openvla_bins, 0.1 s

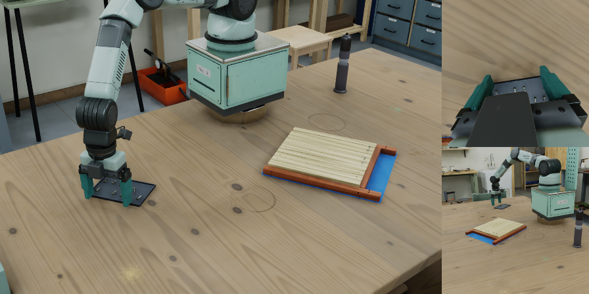R -275 120 1283, 0 87 50, -95 -16 28, 94. Camera 778, 0 -87 -50

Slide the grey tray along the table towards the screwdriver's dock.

128 131 130 128 128 128 254
